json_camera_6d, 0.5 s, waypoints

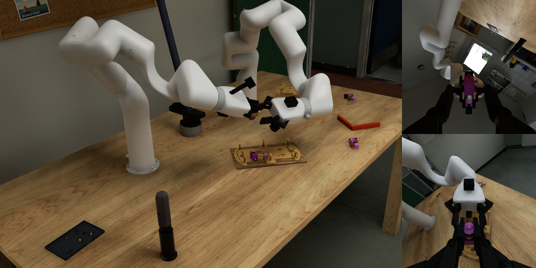R 175 -96 1442, 80 10 59, 32 76 -56, 14. L 218 -72 1498, -93 14 -34, 32 76 -56, 56. Camera 815, -6 -90 -44
{"right": {"position": [0.175, -0.096, 1.442], "rotation": [0.501, -0.640, -0.583, 0.319, 0.763, -0.563], "gripper": 0.014}, "left": {"position": [0.218, -0.072, 1.498], "rotation": [-0.184, 0.630, 0.754, 0.320, 0.764, -0.560], "gripper": 0.056}}

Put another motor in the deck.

{"right": {"position": [0.175, -0.096, 1.442], "rotation": [0.501, -0.640, -0.583, 0.319, 0.763, -0.563], "gripper": 0.000}, "left": {"position": [0.193, -0.069, 1.489], "rotation": [-0.184, 0.630, 0.754, 0.322, 0.764, -0.560], "gripper": 0.056}}
